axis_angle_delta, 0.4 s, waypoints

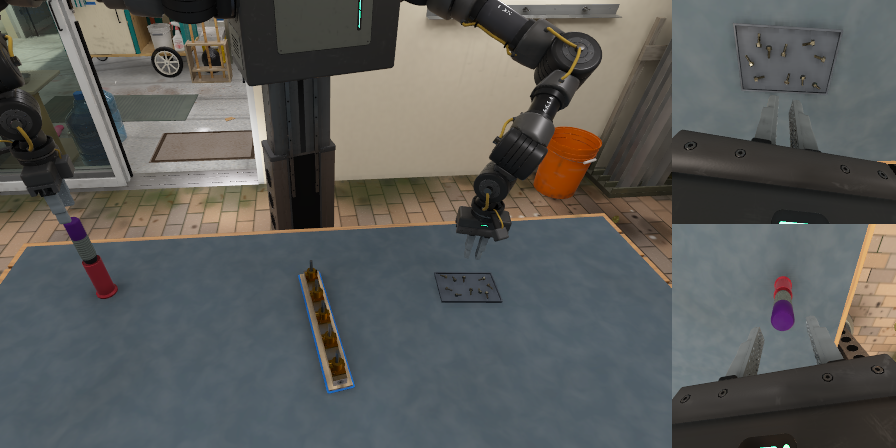R 177 -591 254, 0 0 -100, -100 2 0, 52. L 460 257 92, 0 0 -100, -52 -85 0, 15. Camera 1005 -327 777, -71 29 -64, 37 93 1

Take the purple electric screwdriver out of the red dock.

right position: 0.2 -0.1 -2.4
left position: 1.7 0.3 -0.8; rotation: 0.01 0.00 1.00 3.9; gripper: 2.2
